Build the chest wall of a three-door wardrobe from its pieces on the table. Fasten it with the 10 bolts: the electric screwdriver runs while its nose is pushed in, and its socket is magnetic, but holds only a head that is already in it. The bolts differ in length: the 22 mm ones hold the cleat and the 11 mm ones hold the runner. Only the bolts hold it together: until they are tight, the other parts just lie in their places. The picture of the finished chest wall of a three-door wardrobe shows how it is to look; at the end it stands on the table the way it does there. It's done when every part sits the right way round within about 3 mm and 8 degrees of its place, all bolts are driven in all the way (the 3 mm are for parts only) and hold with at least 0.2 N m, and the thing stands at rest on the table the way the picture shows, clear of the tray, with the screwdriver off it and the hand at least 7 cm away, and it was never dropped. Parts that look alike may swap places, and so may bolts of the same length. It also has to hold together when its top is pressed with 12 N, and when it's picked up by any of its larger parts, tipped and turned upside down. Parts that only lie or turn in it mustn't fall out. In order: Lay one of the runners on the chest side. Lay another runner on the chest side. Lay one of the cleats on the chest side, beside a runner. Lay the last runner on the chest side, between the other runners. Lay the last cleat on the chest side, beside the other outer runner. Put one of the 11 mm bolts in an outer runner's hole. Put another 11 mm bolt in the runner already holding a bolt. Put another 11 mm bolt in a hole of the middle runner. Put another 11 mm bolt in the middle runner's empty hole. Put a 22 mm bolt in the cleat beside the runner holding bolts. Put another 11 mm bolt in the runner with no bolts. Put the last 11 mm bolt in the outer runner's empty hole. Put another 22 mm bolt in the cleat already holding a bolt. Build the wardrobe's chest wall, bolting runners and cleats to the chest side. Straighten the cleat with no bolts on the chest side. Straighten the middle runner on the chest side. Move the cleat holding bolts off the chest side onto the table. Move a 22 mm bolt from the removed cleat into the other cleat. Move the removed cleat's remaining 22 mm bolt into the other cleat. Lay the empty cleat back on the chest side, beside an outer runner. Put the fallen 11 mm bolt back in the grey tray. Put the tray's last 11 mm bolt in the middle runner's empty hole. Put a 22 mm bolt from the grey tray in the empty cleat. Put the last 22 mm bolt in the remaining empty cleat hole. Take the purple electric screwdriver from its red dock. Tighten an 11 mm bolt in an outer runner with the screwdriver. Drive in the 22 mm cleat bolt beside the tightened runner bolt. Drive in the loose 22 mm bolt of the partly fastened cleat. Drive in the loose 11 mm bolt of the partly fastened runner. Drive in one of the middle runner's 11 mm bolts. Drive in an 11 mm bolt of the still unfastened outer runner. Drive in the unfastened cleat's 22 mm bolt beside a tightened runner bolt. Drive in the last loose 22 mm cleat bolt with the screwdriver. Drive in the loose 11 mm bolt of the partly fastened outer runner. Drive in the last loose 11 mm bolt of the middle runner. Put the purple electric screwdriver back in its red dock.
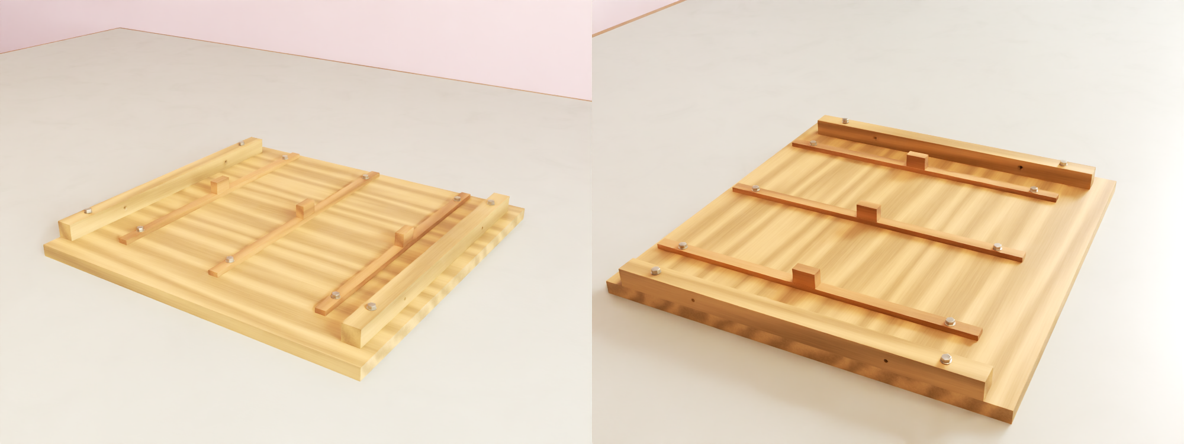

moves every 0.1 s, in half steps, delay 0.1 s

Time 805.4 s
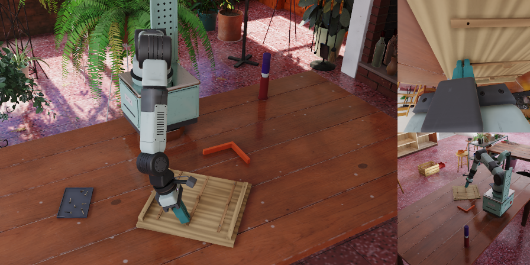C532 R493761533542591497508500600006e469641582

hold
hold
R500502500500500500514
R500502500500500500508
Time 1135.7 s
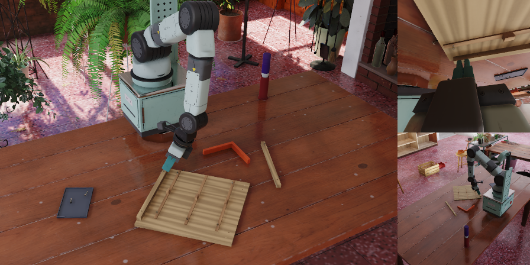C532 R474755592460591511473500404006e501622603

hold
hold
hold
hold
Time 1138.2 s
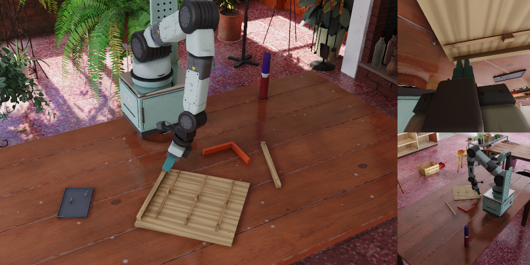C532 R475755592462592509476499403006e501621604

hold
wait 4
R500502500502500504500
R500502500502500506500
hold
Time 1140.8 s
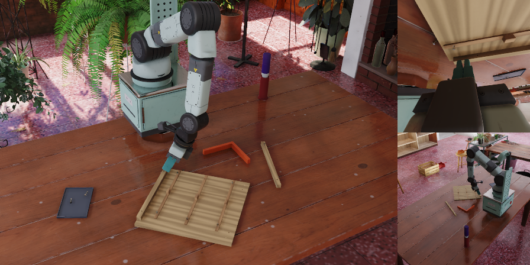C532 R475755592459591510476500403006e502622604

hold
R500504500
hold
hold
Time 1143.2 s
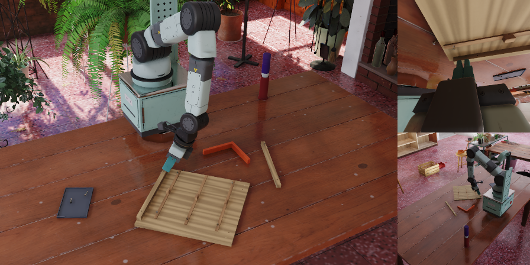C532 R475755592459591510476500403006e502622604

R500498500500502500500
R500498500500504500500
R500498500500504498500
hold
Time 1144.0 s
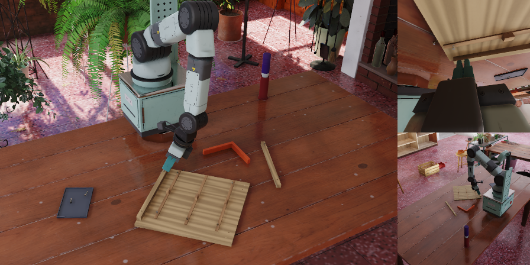C532 R475755592460591511473500404006e500621603

hold
hold
hold
hold
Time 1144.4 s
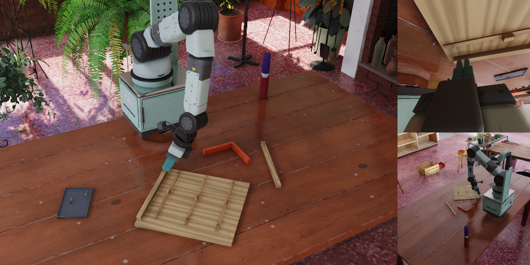C532 R475755592460591511473500404006e501621603

hold
hold
hold
hold
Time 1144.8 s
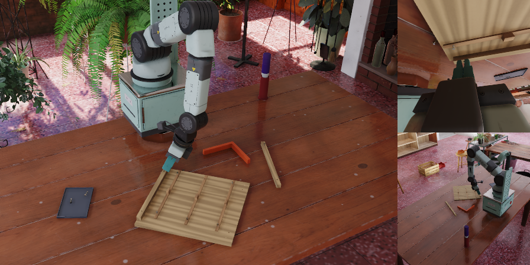C532 R475755592460591511473500404006e501621603

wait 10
R500500500498504498500
R500500500498508496500
hold
R502500500500502498500
hold
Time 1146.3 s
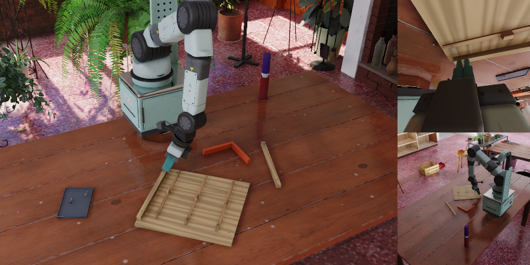C532 R474755592462592511470499405006e499621603

hold
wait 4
R498500500500502498500
R498500500500506496500
R498500500
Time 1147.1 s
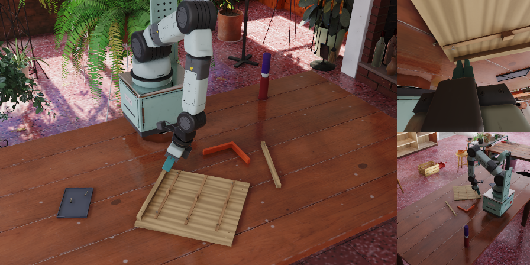C532 R475755592463592511470499405006e499621603

hold
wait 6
R500502500
hold
R500504500
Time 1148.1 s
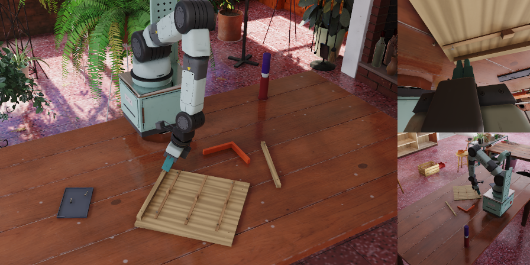C532 R474755592464593512468500405006e497620602

hold
R500504500
hold
hold
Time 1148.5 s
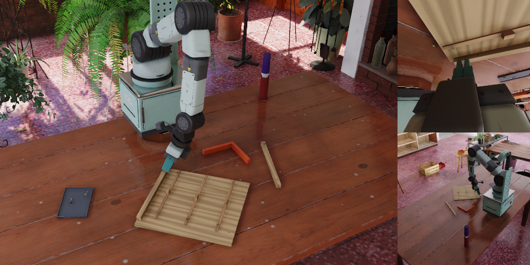C532 R474755592464593512468500405006e498621602

hold
R500502500
hold
R500504500
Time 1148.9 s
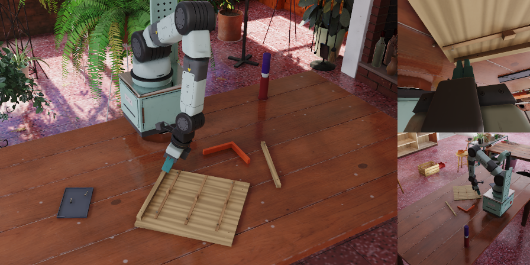C532 R474756592464593512468500405006e498621601

hold
R500504500
hold
R500502500
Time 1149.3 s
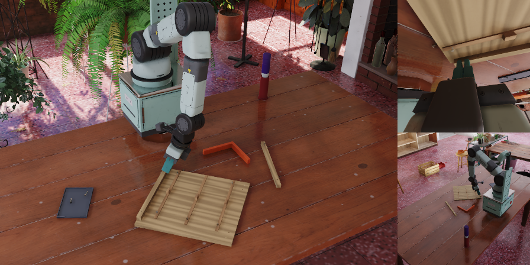C532 R474756592464593512468500405006e498622601

hold
hold
hold
hold
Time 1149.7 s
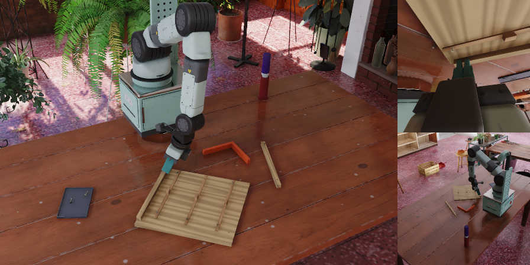C532 R474757592464593512468500405006e498622601

hold
hold
hold
hold
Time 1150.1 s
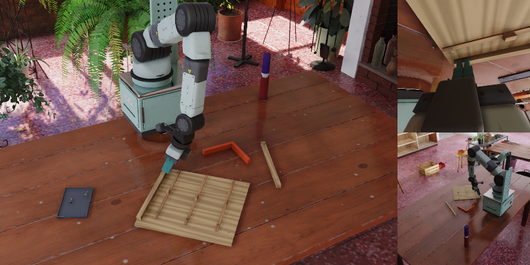C532 R474757592464593512468500405006e498622601

hold
hold
hold
hold
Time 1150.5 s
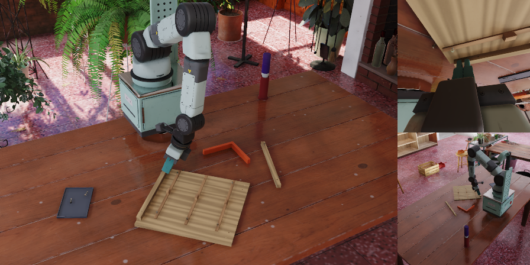C532 R474757592464593512468500405006e498622601

hold
hold
hold
hold
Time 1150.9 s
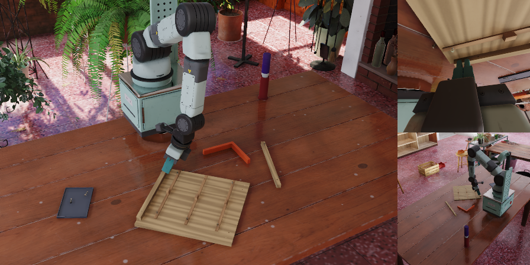C532 R474757592464593512468500405006e498622601

hold
hold
hold
hold
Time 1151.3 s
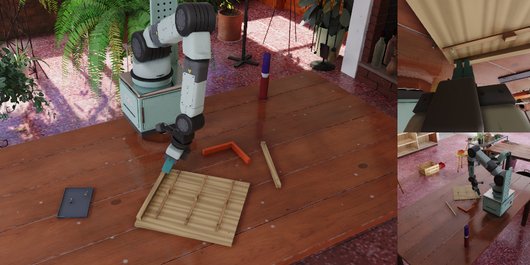C532 R474757592464593512468500405006e498622601

hold
hold
hold
hold
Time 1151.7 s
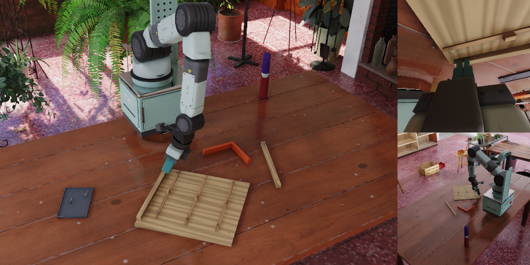C532 R474757592464593512468500405006e498622601

hold
hold
hold
hold
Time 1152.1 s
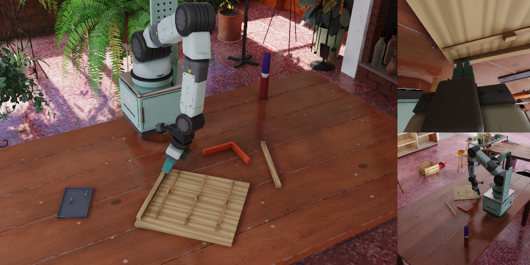C532 R474757592464593512468500405006e498622601

hold
hold
hold
hold
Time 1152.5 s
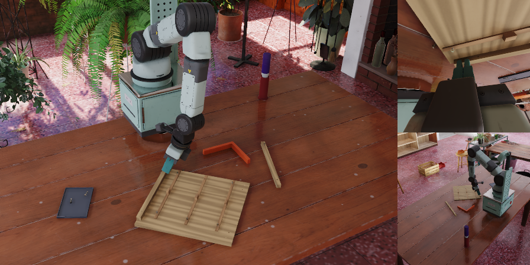C532 R474757592464593512468500405006e498622601

hold
hold
hold
hold
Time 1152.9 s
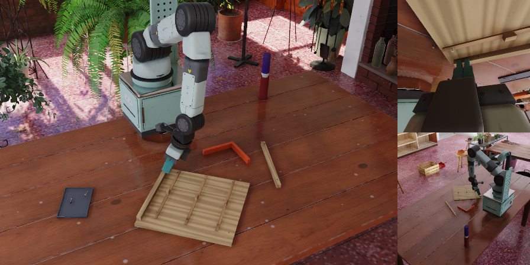C532 R474757592464593512468500405006e498622601

hold
hold
hold
hold
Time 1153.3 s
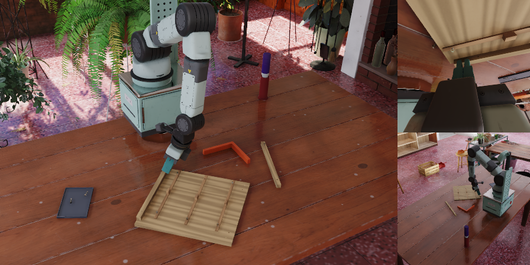C532 R474757592464593512468500405006e498622601

R500500500500500500514
R500500500500500500508
hold
hold
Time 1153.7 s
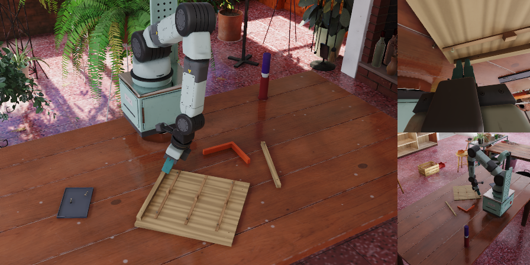C532 R474757592464593512468500405014e498622601

hold
R500494498
R502484498
R510468499
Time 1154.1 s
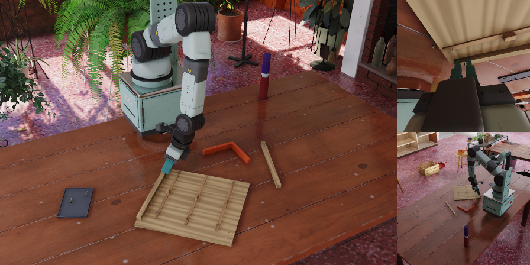C532 R474756592464593512468500405014e498622601

R522452502500498500500
R549450507500494500500
R579462511500490502500
R599476515500488502500
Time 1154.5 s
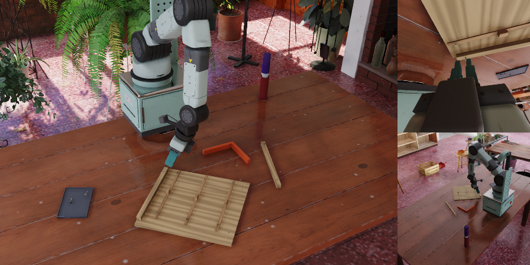C532 R479748592464593511469500405014e497614607

R606486521500486502500
R604494523500486500500
R608496527500488500500
R602500529500488502500
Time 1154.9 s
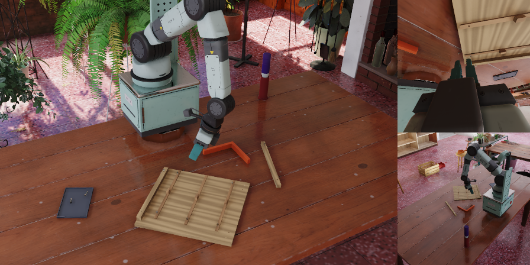C532 R501744596462592507479499402014e506613615

R599502535500488502500
R595506543502488500500
R594510552502488500500
R590514556500488500500
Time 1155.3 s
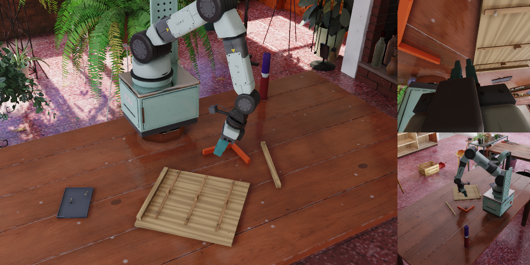C532 R522744603461592504487499401014e516617622

R590518560500488500500
R586518556500490500500
R588518560500490500503
R585516562500490500500
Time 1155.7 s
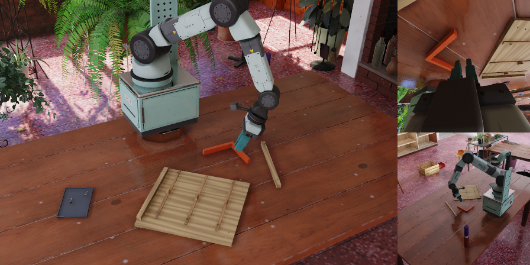C532 R541748615460592501495499400014e526623629

R583516562500490500500
R585516564500490500496
R583516562500490500500
R576516559500490500500
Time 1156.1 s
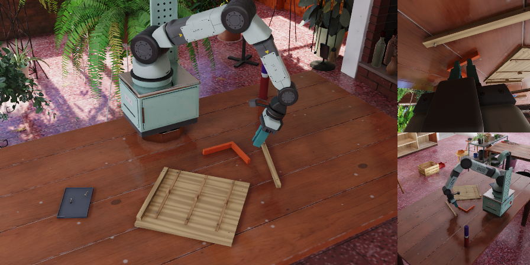C532 R559751628460592498503499400017e535631638

R566516554500490500500
R549512543
R530508530500496500500
R515504515
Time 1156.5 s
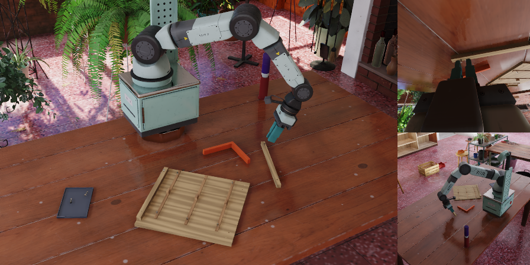C532 R572754640459591495509499400013e541640646

hold
R502500500
hold
R500500500
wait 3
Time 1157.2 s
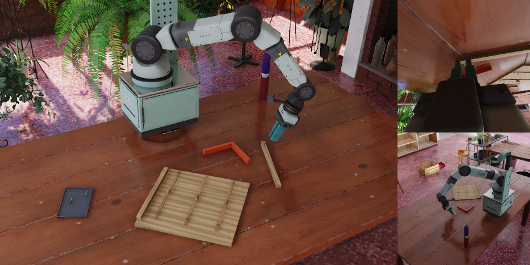C532 R574754642460591495510499400013e542641647

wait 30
R494504498
R488508499
R482514497
R478520496
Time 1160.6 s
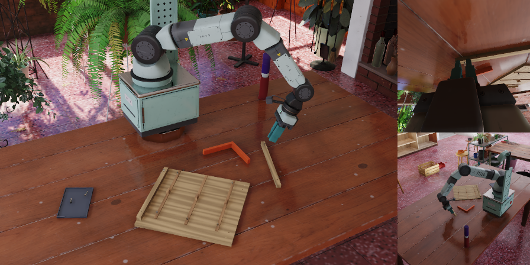C532 R573755641460591495510499400013e542641647

R480520497
R486516499
R494510498
hold
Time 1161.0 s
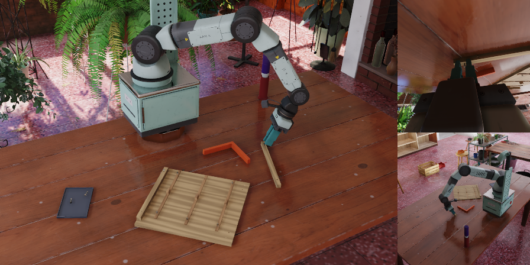C532 R569759641459591495510499400013e542642646

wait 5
R500500502
hold
hold
R500502500502502500500
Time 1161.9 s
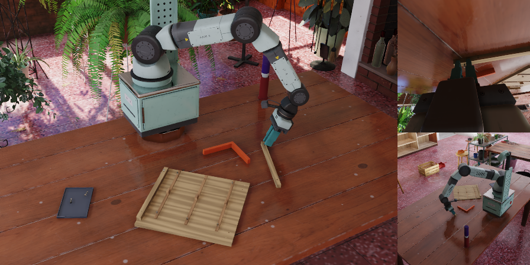C532 R569760641460591495510499400013e542642646

hold
R500500500
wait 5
R500502500
hold
